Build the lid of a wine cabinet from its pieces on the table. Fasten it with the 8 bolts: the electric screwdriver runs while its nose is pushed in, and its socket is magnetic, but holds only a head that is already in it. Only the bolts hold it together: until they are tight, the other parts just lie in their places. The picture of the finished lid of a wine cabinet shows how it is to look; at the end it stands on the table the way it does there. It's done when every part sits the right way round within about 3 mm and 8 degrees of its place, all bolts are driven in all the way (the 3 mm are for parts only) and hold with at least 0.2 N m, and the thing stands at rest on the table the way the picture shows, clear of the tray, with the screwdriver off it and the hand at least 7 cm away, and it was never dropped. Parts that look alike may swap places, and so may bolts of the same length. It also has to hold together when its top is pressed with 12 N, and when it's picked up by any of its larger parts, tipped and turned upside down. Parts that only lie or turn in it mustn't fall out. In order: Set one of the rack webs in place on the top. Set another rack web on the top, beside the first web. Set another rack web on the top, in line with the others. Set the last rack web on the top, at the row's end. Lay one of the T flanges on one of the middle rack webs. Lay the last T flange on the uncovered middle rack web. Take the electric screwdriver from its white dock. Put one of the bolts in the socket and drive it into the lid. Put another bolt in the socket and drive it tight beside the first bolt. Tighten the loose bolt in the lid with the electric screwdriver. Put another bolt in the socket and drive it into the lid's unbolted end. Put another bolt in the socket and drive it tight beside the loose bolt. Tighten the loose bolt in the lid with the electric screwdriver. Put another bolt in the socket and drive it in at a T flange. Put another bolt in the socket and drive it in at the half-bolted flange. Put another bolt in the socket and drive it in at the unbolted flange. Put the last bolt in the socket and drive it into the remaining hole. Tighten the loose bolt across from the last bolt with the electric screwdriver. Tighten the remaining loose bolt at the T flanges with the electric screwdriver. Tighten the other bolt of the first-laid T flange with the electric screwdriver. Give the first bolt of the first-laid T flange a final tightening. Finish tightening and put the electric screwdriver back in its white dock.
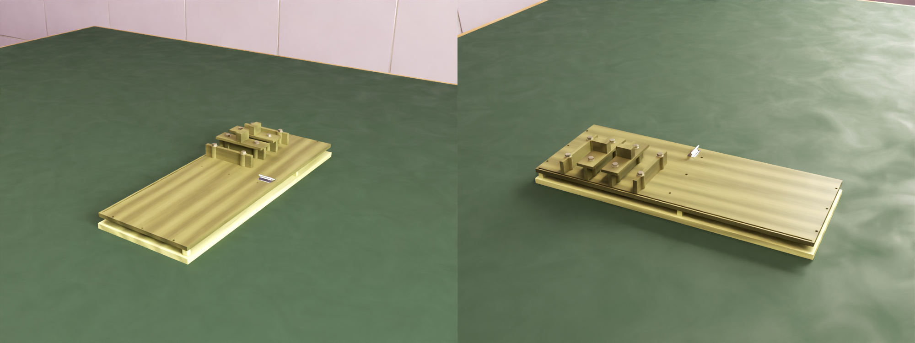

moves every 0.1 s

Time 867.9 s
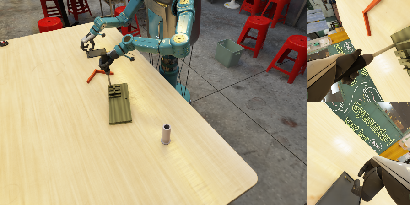C545 R379700587489599495409488459004t517534607i518561608m506543574e442672662 L432666475468546417591490459000t567404578i521469573m505471563e535628479

hold
hold
hold
hold
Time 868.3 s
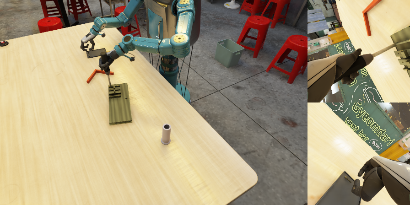C545 R379700587489599495409488459004t517534607i518561608m506543574e442672662 L432666475468546417591490459000t567404578i521469573m505471563e535628479

hold
hold
hold
hold
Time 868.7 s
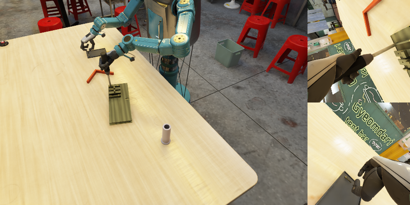C545 R379700587489599495409488459004t517534607i518561608m506543574e442672662 L432666475468546417591490459000t567404578i521469573m505471563e535628479

hold
hold
hold
hold
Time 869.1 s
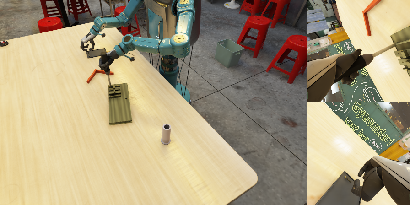C545 R379700587489599495409488459004t517534607i518561608m506543574e442672662 L432666475468546417591490459000t567404578i521469573m505471563e535627479

hold
hold
hold
hold
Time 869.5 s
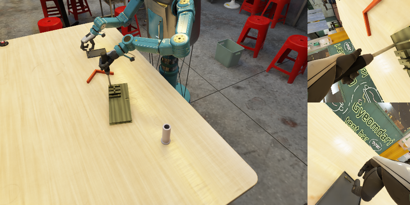C545 R379700587489599495409488459004t517534607i518561608m506543574e442672662 L432666475468546417591490459000t567404578i521469573m505471563e535628479

hold
hold
hold
hold
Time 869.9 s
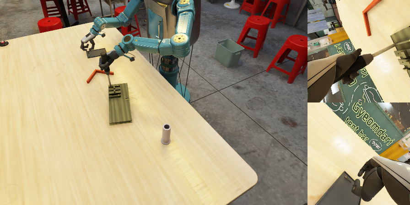C545 R379700587489599495409488459004t517534607i518561608m506543574e442672662 L432666475468546417591490459000t567404578i521469573m505471563e535628479

hold
hold
hold
hold
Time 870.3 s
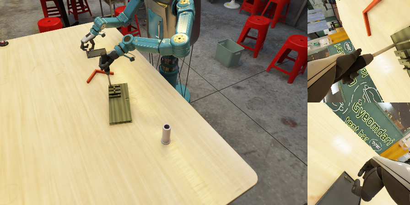C545 R379700587489599495409488459004t517534607i518561608m506543574e442672662 L432666475468546417591490459000t567404578i521469573m505471563e535627479

hold
hold
hold
hold
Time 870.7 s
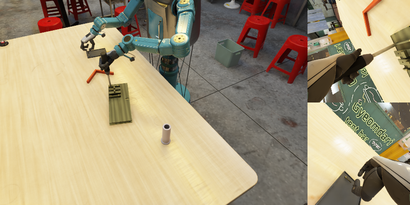C545 R379700587489599495409488459004t517534607i518561608m506543574e442672662 L432666475468546417591490459000t567404578i521469573m505471563e535628479

hold
hold
hold
hold
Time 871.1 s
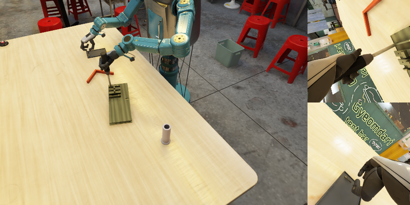C545 R379700587489599495409488459004t517534607i518561608m506543574e442672662 L432666475468546417591490459000t567404578i521469573m505471563e535628479

hold
R500502499 L501504500
R502507494 L500501500
R504512490 L500499500
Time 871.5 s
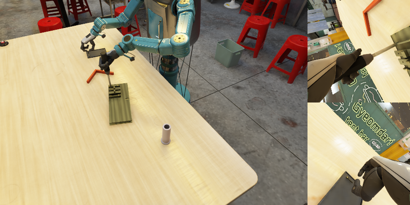C545 R380702586489599495409488459004t517534607i518561608m506543574e443672661 L431665475468546417591489459000t567404578i521469573m505471563e535627479

R504515490 L500499501
R503516493 L500498503498500500500
R501514497 L498498512492500499500
R500510499 L496497520486500498500
